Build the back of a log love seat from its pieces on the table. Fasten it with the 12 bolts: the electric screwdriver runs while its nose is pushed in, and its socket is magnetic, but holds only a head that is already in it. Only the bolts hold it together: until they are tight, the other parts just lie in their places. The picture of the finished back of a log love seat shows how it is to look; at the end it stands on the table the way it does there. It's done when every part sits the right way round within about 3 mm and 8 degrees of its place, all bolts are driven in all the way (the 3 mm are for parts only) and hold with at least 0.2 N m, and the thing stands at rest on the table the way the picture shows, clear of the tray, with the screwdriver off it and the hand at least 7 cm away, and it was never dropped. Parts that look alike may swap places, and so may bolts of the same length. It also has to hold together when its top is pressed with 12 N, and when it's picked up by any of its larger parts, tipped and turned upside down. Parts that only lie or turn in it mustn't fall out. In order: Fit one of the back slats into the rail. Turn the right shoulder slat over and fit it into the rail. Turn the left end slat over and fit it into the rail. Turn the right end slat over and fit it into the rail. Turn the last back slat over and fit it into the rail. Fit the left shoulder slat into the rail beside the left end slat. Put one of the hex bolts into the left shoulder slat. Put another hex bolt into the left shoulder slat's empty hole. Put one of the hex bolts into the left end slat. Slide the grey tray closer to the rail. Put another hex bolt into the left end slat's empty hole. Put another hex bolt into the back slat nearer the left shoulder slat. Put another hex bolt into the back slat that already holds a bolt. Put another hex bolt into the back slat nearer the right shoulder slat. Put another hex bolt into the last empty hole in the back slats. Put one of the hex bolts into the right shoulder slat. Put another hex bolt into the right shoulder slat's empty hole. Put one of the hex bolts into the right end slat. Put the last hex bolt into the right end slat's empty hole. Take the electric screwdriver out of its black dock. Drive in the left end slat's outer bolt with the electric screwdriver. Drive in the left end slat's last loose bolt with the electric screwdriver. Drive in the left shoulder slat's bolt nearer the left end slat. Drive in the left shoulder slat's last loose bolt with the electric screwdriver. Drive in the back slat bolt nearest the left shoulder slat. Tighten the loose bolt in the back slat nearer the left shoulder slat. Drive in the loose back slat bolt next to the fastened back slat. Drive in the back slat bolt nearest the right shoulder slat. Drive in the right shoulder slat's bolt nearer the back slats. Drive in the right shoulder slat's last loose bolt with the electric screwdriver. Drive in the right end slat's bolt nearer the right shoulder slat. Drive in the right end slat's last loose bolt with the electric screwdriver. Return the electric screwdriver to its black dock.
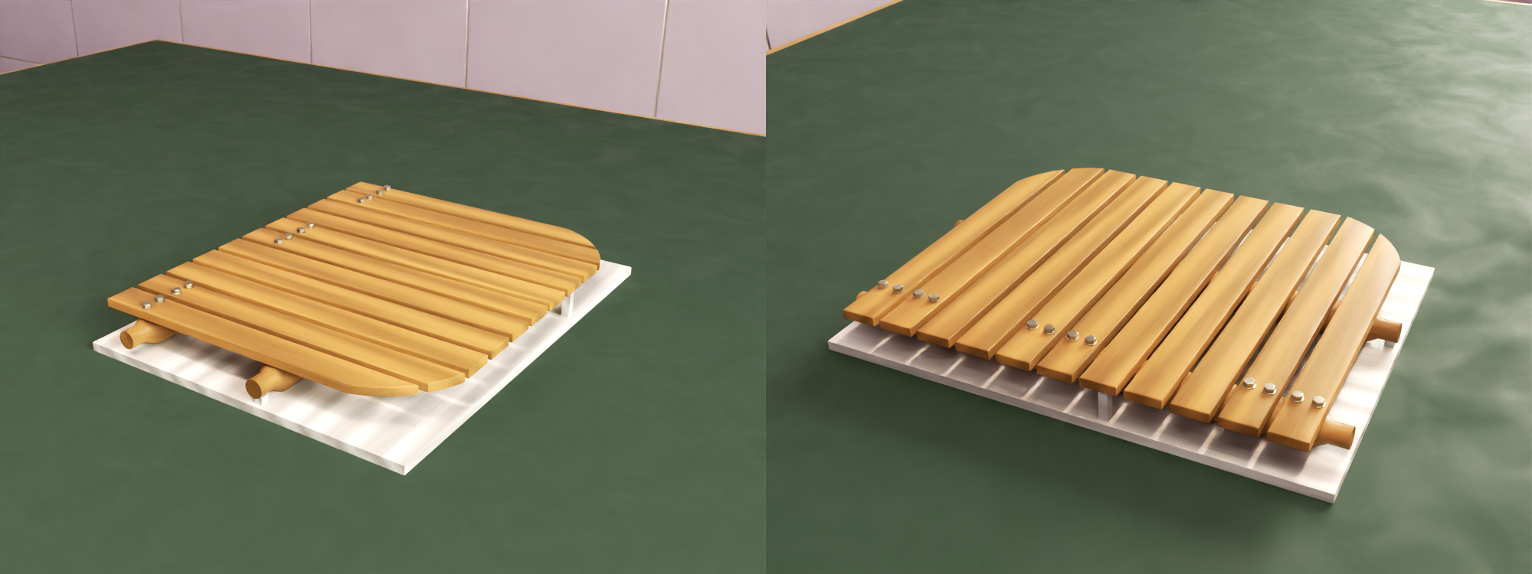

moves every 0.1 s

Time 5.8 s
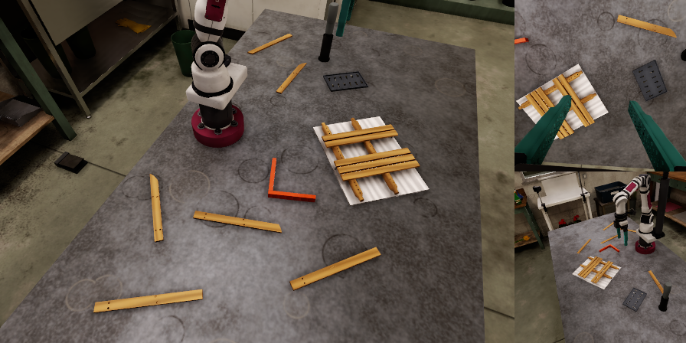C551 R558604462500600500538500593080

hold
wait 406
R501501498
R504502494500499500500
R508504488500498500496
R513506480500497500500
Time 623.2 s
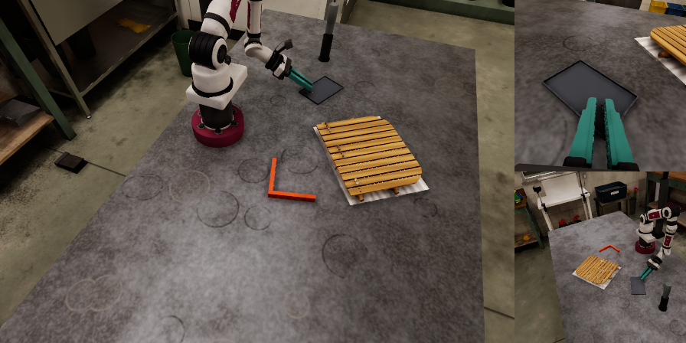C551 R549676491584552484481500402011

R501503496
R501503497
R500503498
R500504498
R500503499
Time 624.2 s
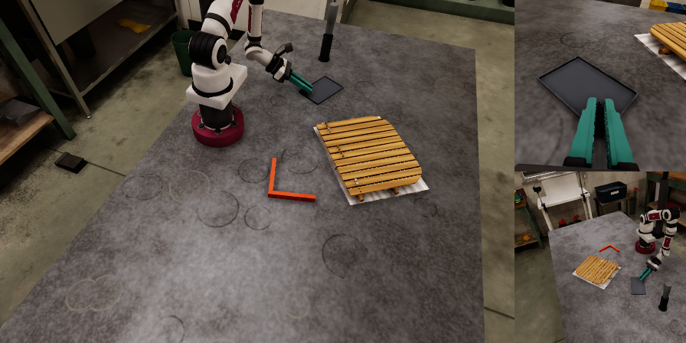C551 R549678490584552484481500402011

R501500503
R500500503
R500500503
R500500502
R500501501
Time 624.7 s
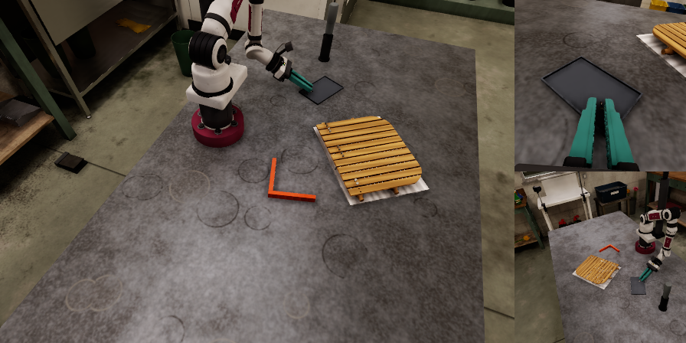C551 R549678491584552484481500402011

R500502500
R500502500
R501502500
R501502500
R500502501
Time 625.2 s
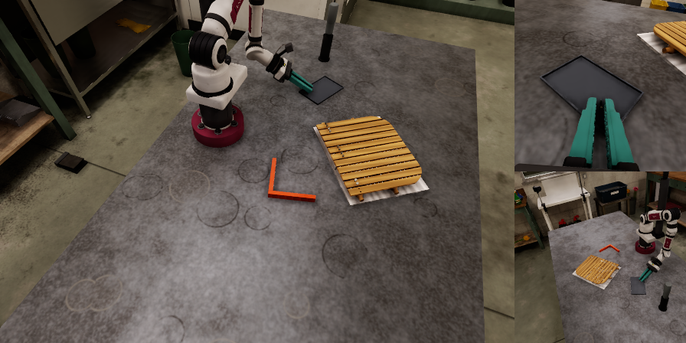C551 R550679491584552484481500402011

hold
hold
hold
hold
hold
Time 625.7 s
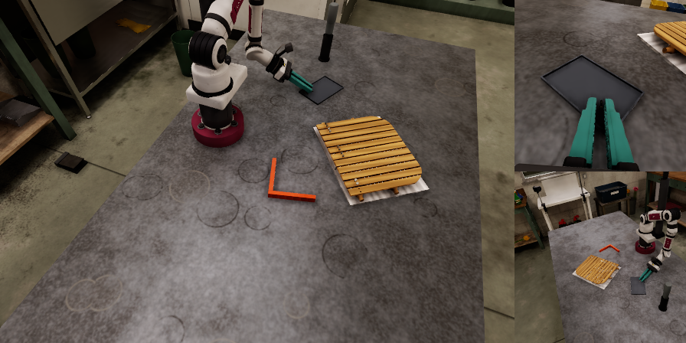C551 R550679492584552484481500402011

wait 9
R500501500500500501497
R500501500500500501506
hold
R500501499500500500506
hold
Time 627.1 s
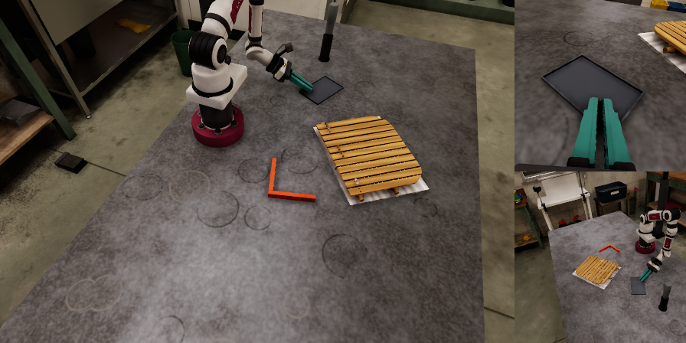C551 R550679492584552484481500402007

hold
hold
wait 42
R500500500500500501490
R500498499
R501494498
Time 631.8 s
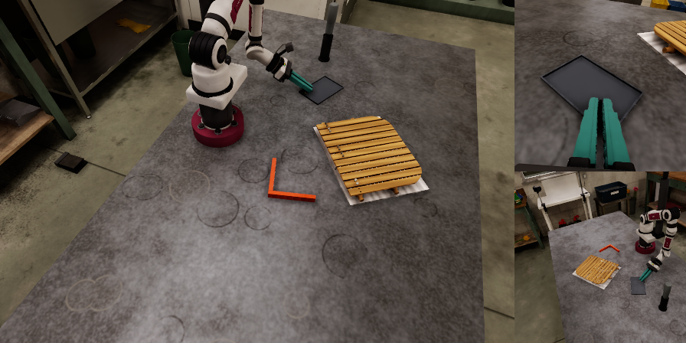C551 R550679491583553484481500402006

R502488495499502499500
R503485490498505499500
R506483479496510499500
R510483469495516499500
R513485458493522500500
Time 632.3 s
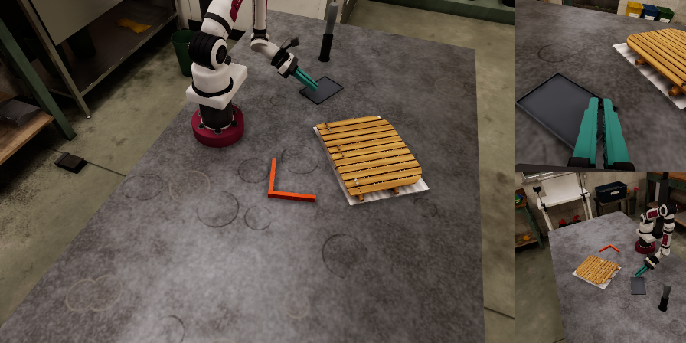C551 R553670481579551466463495407006

R514486450491526501500
R513487446491530503500
R510489445493532506500
R507490446495533509500
R506491446497534511500
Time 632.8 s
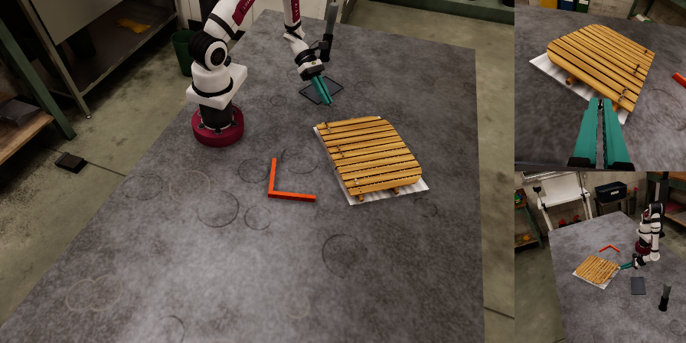C551 R559664452540552424421477443006

R505494448501534513500
R504496450505534514500
R503498453509533515500
R503500455514532514500
R504501458519530511500
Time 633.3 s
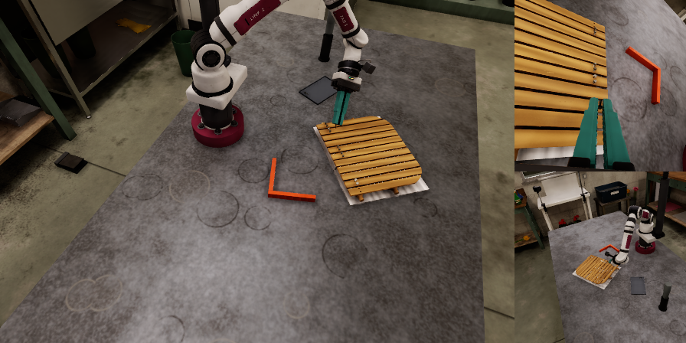C551 R561663426475568431409458491006

R507502460523528508500
R511502461526525504500
R514502461528522499500
R515502460529520493500
R515501459529518488500
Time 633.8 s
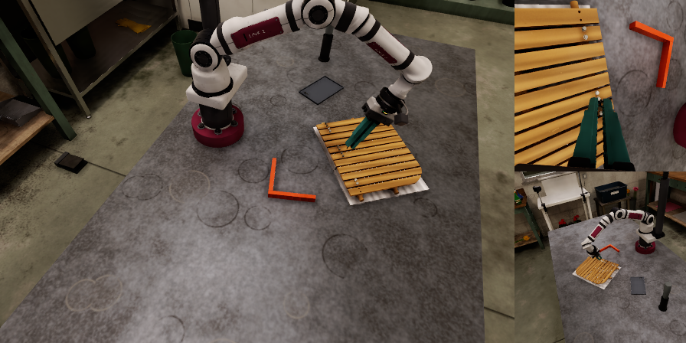C551 R567663405457590491410458508006

R514500457527515483500
R511501457523512480500
R506501457519510478500
R502503459515508478500
R499506465510507481500
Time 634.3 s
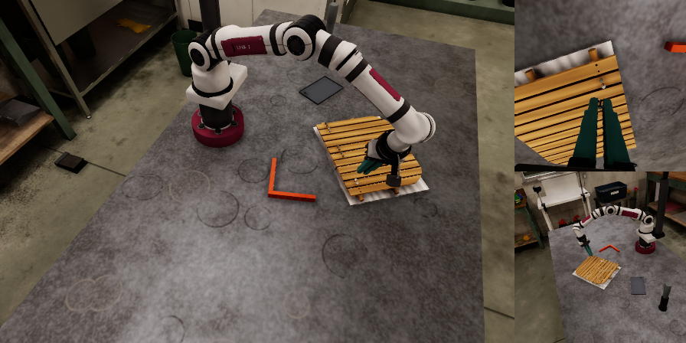C551 R571664382495595532402489516006

R497508473506505485500
R497510483503503491500
R498510491502501496500
R499509497
R500506500
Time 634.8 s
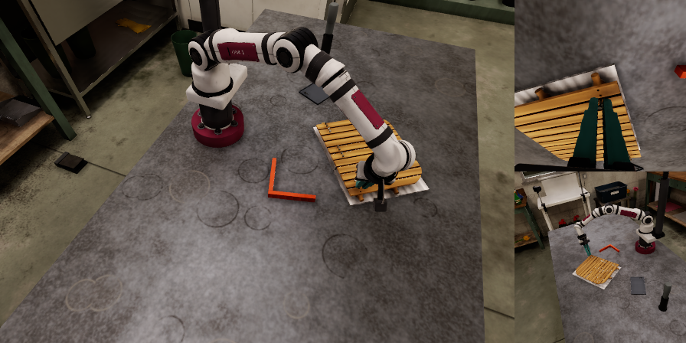C551 R570669375507593537402500519006

hold
hold
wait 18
R500501500
hold
R500502500
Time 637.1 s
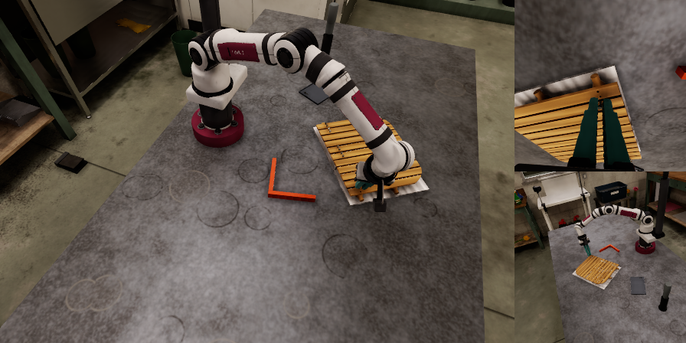C551 R570670376507593537402500519006

R500503500
R500503499
hold
R500501499
R500502500
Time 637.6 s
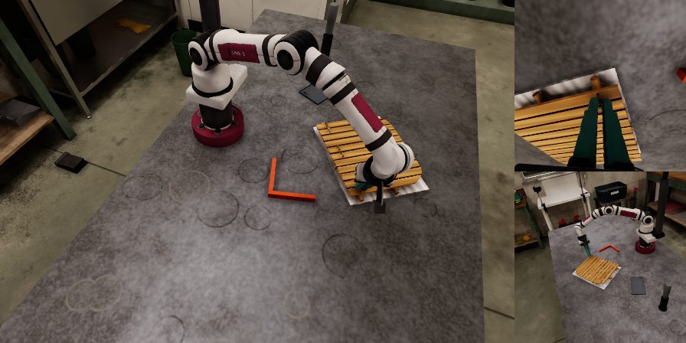C551 R570671375507593537402500519006

R500502500
R501502500
hold
hold
R500502500
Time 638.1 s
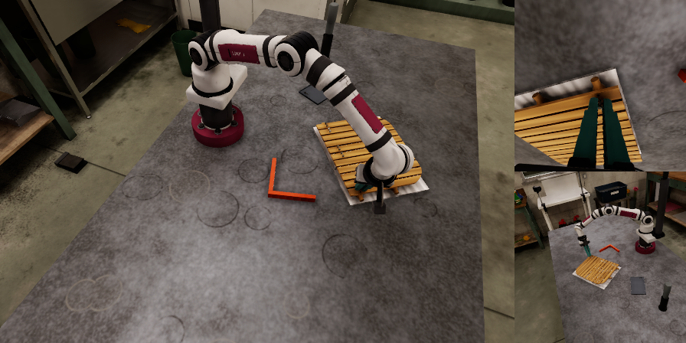C551 R570671375507593537402500519006

hold
hold
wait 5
R500501499
R500502499
hold
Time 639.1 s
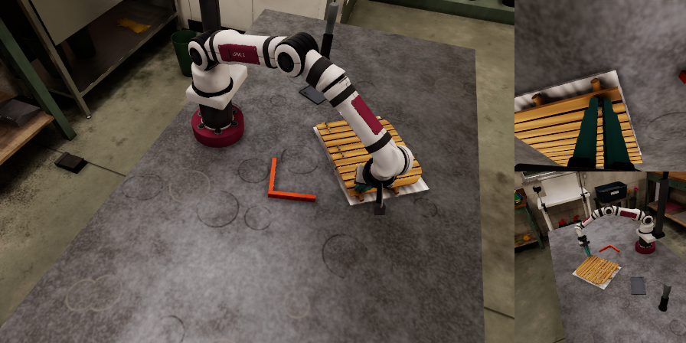C551 R570672375507593537402500519006

hold
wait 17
R500500501
R499500501
hold
R500500500
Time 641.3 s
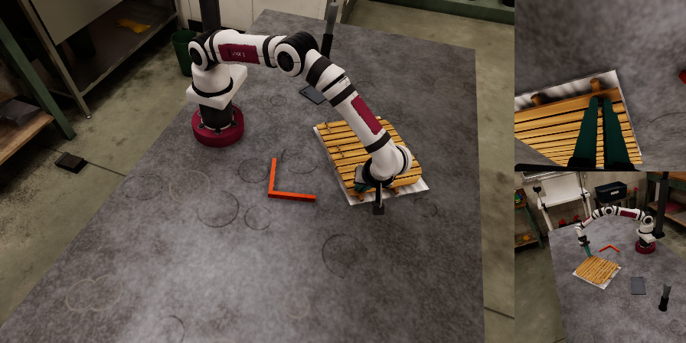C551 R570672375507593537402500519006

hold
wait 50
R500500500500500499515
R500500500500500499508
hold
hold
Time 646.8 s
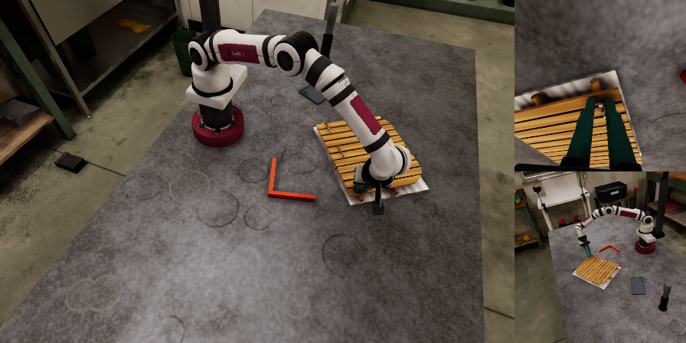C551 R570672375508593537402501519014

hold
hold
R500499500
R500496501
R500493503500500501500
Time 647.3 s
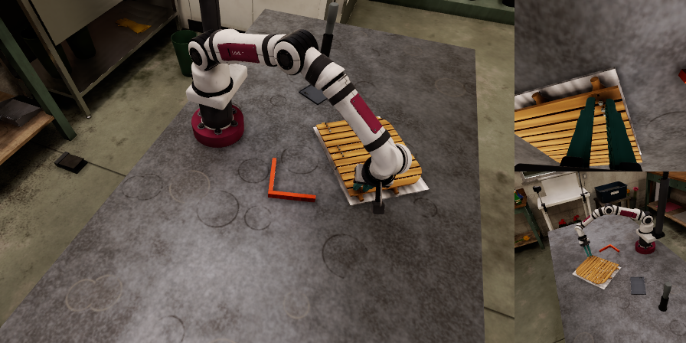C551 R570671376508593537402500519014

R500491507499499502500
R499490513498498504504
R500490521498497507500
R499492530497496510503
R499494538495495512500
